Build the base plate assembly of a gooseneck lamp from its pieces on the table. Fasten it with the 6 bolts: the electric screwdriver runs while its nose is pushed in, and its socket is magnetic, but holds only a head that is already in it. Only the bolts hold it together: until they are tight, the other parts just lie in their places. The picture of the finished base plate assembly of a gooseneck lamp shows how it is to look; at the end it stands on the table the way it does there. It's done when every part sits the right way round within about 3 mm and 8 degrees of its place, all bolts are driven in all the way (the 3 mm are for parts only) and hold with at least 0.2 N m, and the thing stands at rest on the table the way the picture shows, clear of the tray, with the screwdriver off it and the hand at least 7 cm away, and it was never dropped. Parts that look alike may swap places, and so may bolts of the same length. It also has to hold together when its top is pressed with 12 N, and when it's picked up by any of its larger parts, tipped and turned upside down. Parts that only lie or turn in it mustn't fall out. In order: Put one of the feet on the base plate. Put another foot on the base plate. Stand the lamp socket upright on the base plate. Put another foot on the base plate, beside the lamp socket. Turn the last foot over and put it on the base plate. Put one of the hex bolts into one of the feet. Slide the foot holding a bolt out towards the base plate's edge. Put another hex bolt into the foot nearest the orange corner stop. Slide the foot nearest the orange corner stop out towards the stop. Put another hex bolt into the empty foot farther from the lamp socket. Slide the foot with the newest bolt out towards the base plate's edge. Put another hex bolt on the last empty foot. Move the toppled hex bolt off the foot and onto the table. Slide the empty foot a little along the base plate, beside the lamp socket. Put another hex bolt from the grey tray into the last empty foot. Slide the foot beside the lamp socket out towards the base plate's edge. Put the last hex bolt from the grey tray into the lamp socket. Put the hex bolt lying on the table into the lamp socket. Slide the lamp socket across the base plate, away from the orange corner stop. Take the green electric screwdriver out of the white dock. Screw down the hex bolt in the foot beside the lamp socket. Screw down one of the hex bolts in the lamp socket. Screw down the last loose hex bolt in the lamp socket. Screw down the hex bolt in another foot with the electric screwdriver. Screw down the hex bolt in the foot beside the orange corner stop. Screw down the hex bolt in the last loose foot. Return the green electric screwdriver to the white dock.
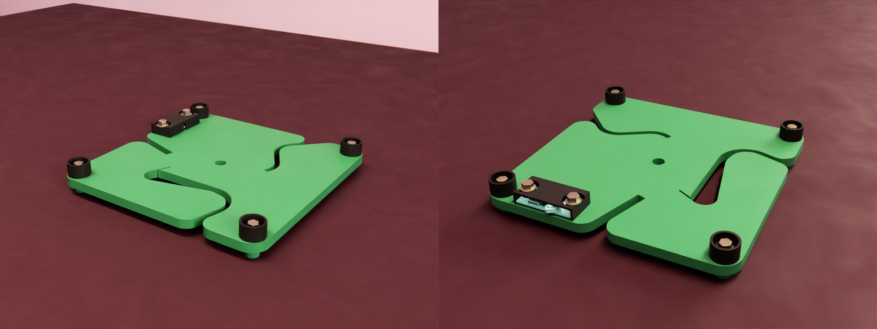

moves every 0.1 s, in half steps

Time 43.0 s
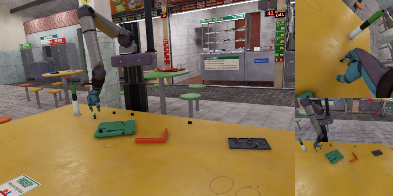C513 R411589591513599491432515572041t515509625i515586626m507544574r490540566l478539559e414450600

R490498539510548507500
R490500539511548505500
R492500540511548505500
R492500540511550505500
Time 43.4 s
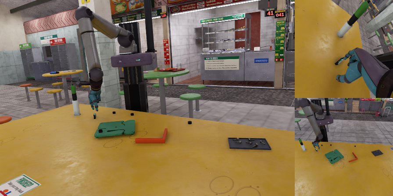C513 R409589596508599494450509586041t515509625i515586626m507544574r490540566l478539559e411452601

R490500537509548504500
R489500534511546502500
R491502530509540501500
R493510524507532500500
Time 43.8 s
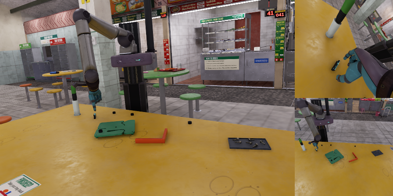C513 R407590603504600498477503597041t515509625i515586626m507544574r490540566l478539559e406454604

R498520518504520501500
R499524512
R501518506502504501500
hold
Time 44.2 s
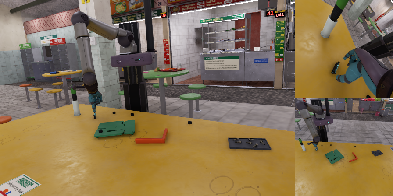C513 R407593605504600500486500599041t515509625i515586626m507544574r490540566l478539559e404458604

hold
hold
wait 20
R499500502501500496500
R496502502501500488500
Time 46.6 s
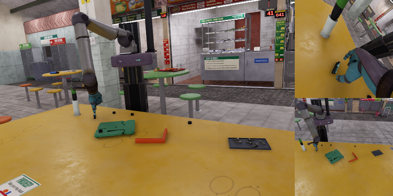C513 R407593605504600500486500599041t515509625i515586626m507544574r490540566l478539559e404458604

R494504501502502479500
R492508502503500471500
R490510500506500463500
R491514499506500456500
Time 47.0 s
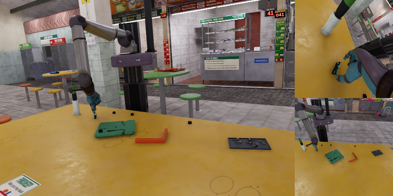C513 R406594605518598502487500599041t515509625i515586626m507544574r490540566l478539559e398462609

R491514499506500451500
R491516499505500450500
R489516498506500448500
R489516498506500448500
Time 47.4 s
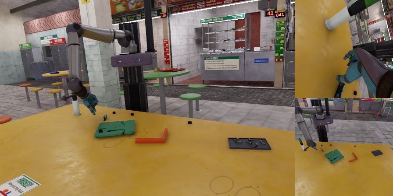C513 R405596605544590506487500599041t515509625i515586626m507544574r490540566l478539559e390471616

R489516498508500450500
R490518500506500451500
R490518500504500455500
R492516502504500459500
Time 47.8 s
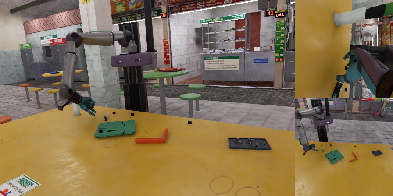C513 R404599604566574509486500599041t515509625i515586626m507544574r490540566l478539559e386485620

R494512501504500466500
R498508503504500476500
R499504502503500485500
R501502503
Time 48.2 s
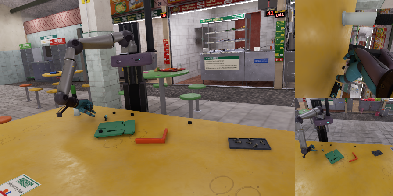C513 R404600604577562511486500599041t515509625i515586626m507544574r490540566l478539559e386494621

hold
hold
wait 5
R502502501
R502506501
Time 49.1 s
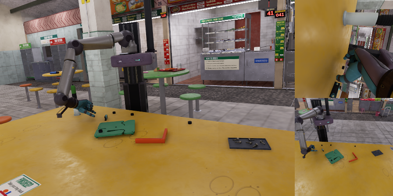C513 R404600604578561511486500599041t515509625i515586626m507544574r490540566l478539559e386495621

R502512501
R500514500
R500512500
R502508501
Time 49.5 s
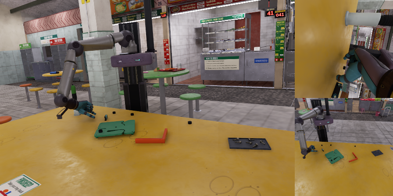C513 R403602604578561511486500599041t515509625i515586626m507544574r490540566l478539559e386497620

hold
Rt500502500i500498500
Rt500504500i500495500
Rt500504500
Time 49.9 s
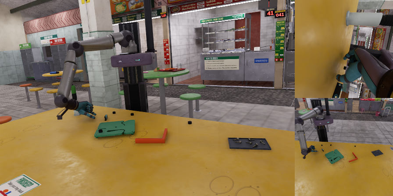C513 R404603604578561511486500599038t515510625i515583626m507544574r490540566l478539559e386497620

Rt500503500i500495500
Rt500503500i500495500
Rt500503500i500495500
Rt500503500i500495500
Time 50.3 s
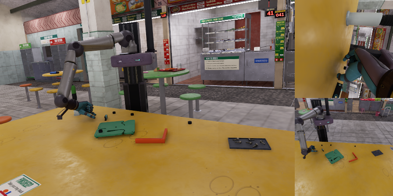C513 R404603604578561511486500599031t515514625i515577626m507544574r490540566l478539559e386497620

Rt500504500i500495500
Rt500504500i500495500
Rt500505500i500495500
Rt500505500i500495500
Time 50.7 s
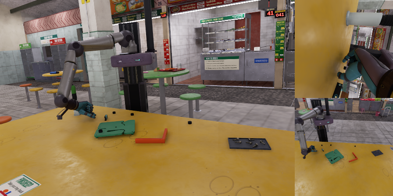C513 R404603604578561511486500599023t515519625i515571626m507544574r490540566l478539559e386497620

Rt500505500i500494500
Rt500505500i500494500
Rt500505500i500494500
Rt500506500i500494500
